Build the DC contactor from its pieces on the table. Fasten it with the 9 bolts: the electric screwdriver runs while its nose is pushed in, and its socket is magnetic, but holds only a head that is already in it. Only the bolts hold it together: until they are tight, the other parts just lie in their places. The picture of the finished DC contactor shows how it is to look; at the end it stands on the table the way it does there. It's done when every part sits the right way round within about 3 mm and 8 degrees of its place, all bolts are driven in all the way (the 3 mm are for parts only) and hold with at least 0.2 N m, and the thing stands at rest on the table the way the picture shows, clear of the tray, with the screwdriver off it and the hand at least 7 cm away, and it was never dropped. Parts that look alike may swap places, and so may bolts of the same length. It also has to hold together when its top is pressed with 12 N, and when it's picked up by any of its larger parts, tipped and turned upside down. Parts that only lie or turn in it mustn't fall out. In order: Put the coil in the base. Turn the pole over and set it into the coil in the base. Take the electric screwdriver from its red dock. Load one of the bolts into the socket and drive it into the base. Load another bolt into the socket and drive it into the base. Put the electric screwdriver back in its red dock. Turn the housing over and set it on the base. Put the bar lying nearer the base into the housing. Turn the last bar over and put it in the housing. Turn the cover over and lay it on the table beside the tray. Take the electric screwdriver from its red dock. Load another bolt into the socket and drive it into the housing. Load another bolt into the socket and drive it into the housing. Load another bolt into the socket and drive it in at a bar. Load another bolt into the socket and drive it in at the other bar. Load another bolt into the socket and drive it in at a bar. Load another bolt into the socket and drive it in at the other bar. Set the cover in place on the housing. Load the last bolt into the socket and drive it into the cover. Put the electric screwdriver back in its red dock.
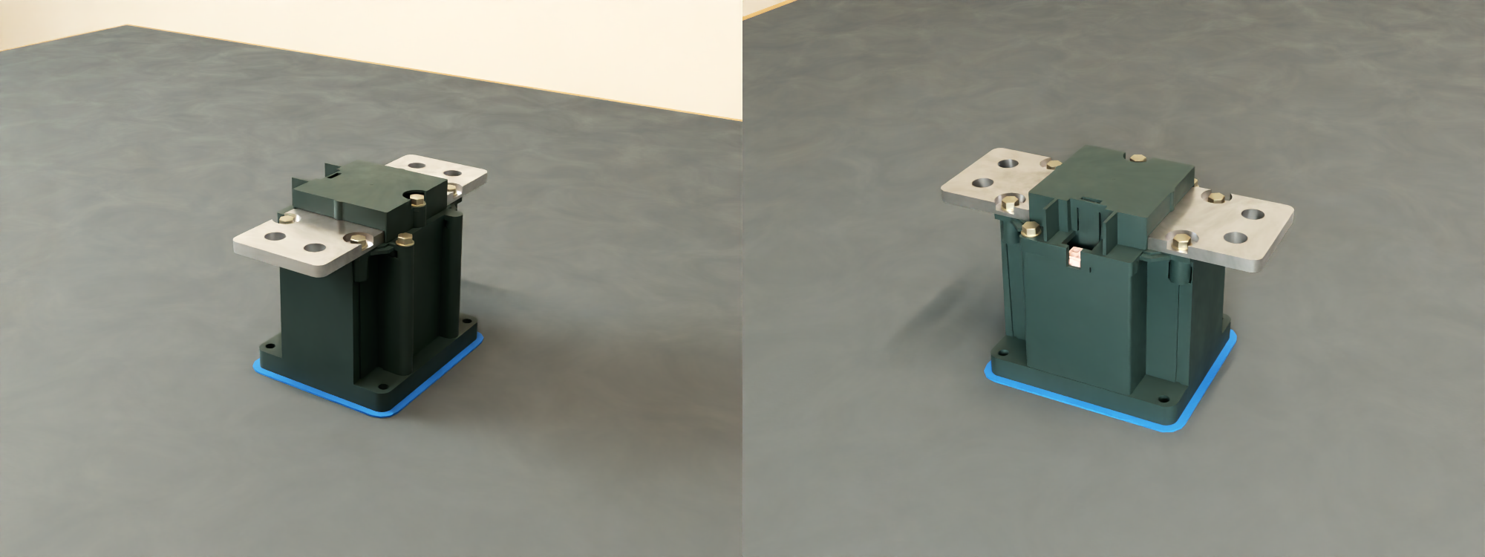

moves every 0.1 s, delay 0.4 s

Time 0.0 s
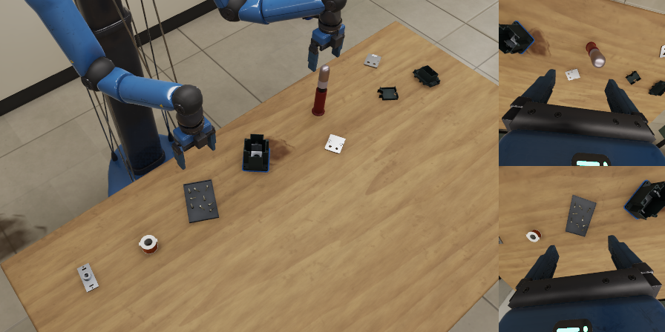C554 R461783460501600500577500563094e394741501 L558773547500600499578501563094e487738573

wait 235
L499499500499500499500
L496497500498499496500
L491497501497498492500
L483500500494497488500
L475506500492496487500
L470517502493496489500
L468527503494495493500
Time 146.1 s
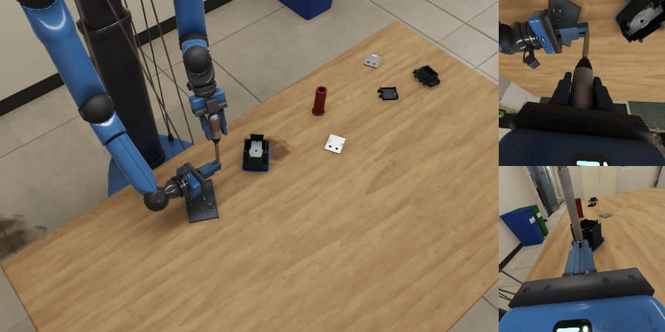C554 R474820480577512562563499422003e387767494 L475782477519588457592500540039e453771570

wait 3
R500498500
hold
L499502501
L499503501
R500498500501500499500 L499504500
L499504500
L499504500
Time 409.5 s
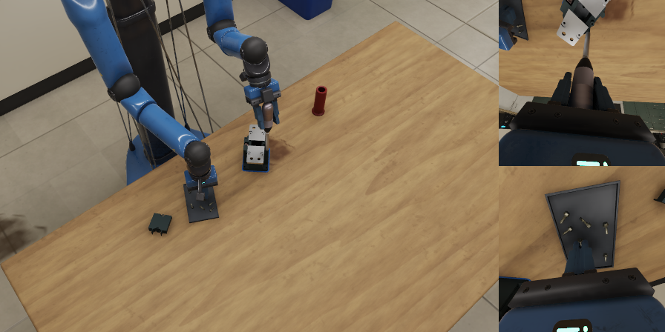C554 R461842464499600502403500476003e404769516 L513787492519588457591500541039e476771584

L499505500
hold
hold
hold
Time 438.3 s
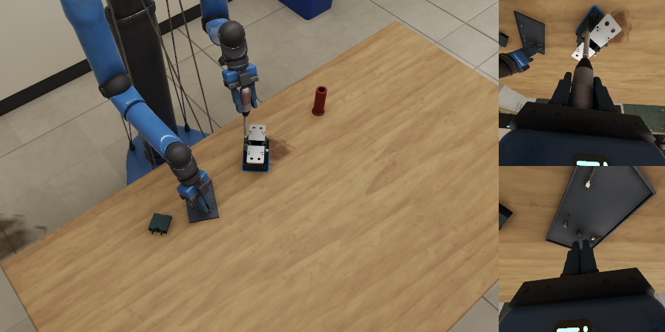C554 R464838450529593480558500582006e396772521 L497784505518589457591501541039e470773597

R499504501500500500500 L499500500
R500504501502500503500 L499501501
R499503501505500506500
R498502502507500510500 L500500500
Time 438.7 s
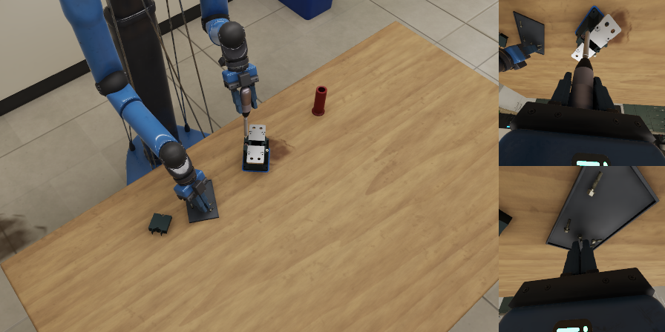C554 R463839450535591476557500582006e393772525 L497784505518589457591501541039e470773597

R497502502509500513500 L500500500
R497502503510500514500
R496502503510500514500
R496501503508500512500
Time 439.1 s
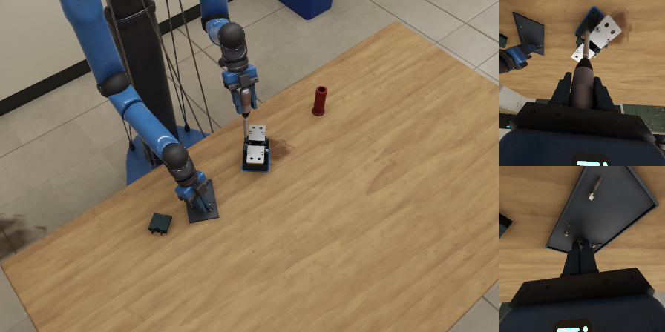C554 R462841451529594481557499582006e394772523 L497785506518588457591501541039e470773598

R497501502506500509500
R499500501503500505500
hold
hold
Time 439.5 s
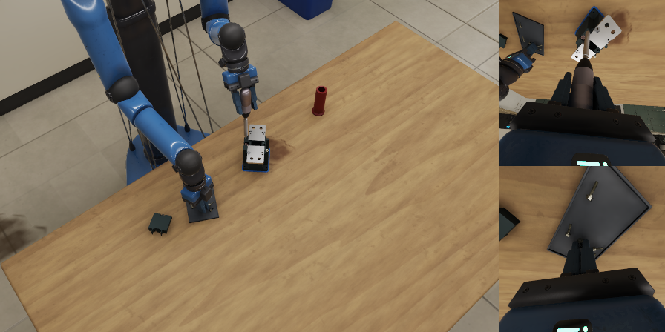C554 R461842452508600495557499582006e403769514 L497785505518589457591501541039e470773598

R500499500500500500493
hold
hold
hold
hold
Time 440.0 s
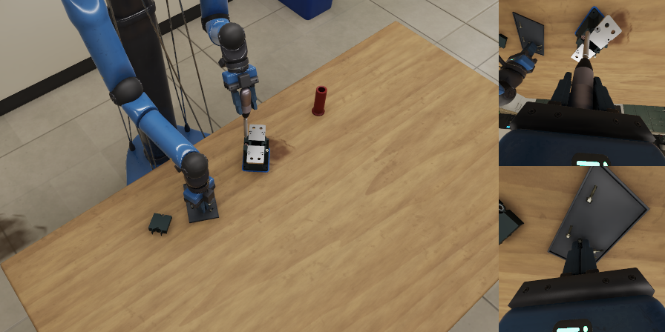C554 R461842452502600499557500582006e407768510 L497785505518589457591501541039e470773598

hold
hold
hold
hold
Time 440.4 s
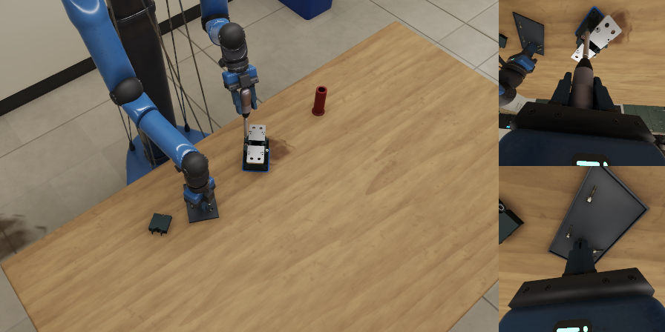C554 R461842452502600499557500582003e407767510 L497785505518589457591501541039e470773598

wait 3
L500500501
L500502501
L499503500
L499503500
L500503501
L500503501
L500505501
L500505500
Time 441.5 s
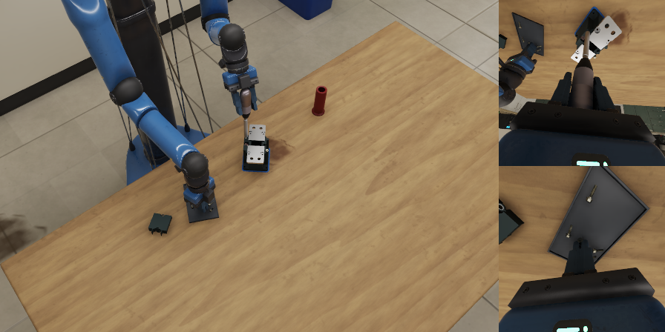C554 R461842452502600499557500582003e407767510 L497786505518589457591501541039e470773599

L500505500
L500505500
L500505500
L499505500
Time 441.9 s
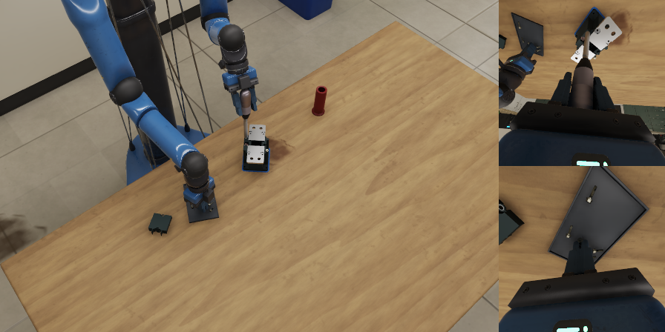C554 R461842452502600499557500582003e407767510 L497787506518588456591501541039e469773599

hold
L500505500
hold
L500505500
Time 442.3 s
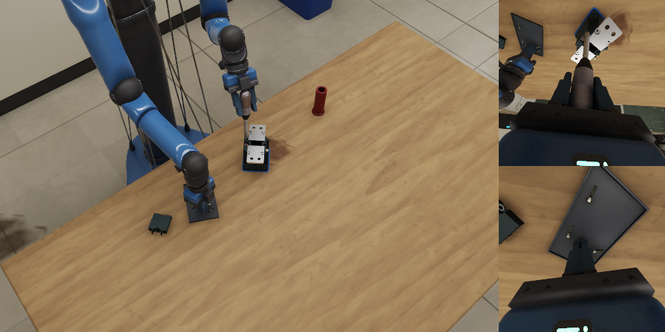C554 R461842452502600499557500582003e407767510 L497788506518588457591501541039e469773600

hold
L500505500
hold
hold
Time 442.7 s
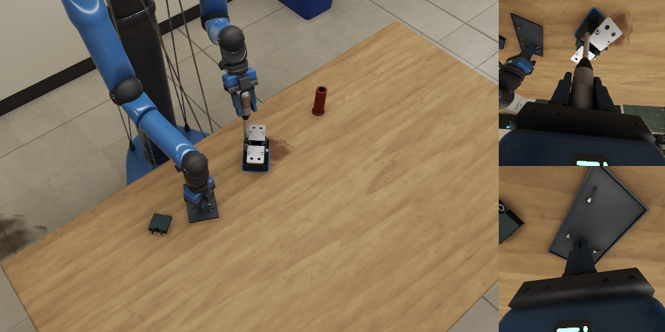C554 R461842452502600499557500582003e407767510 L497788506518588457591501541039e469773600

L500505500
hold
hold
hold
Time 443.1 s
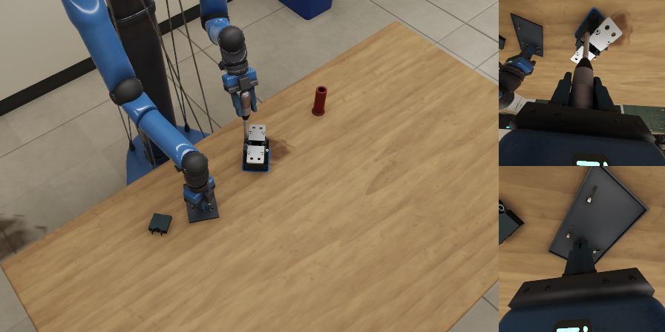C554 R461842452502600499557500582003e407767510 L497788506518588457591501541039e469773600

L500505500
hold
hold
hold
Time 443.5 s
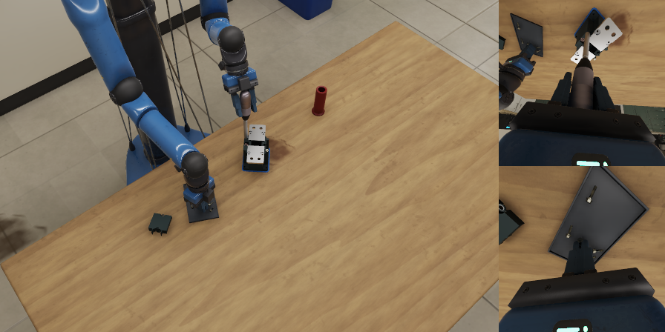C554 R461842452502600499557500582003e407767510 L497788506518588457591501541039e469773600

hold
L500505500
hold
hold
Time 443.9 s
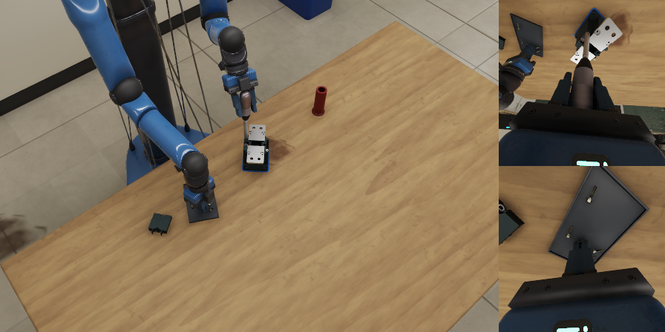C554 R461842452502600499557500582003e407767510 L497789506518588457591501541039e469773600

hold
hold
hold
hold
